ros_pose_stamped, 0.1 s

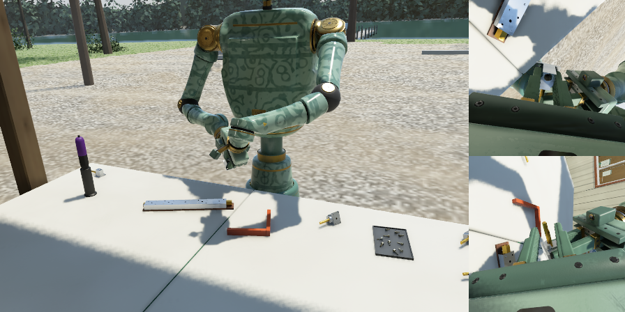R 366 11 166, 59 71 -39, 30 25 92, 26. L 403 -8 167, -49 -47 -73, -45 -58 68, 19. Base. Camera 1419 505 618, -84 -41 -35, -42 91 -4
right_pose: {position: {x: 0.3661, y: 0.0115, z: 0.1661}, orientation: {x: 0.310, y: 0.773, z: 0.528, w: 0.168}}
right_gripper: {position: 0.0258}
left_pose: {position: {x: 0.4029, y: -0.0082, z: 0.1671}, orientation: {x: 0.874, y: -0.318, z: -0.162, w: 0.331}}
left_gripper: {position: 0.0195}
base: {forward: 0.0000, left: 0.0000, turn_left: 0.000}

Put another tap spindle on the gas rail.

right_pose: {position: {x: 0.3637, y: 0.0086, z: 0.1682}, orientation: {x: 0.309, y: 0.773, z: 0.528, w: 0.168}}
left_pose: {position: {x: 0.4029, y: -0.0082, z: 0.1673}, orientation: {x: 0.873, y: -0.318, z: -0.162, w: 0.331}}
left_gripper: {position: 0.0000}
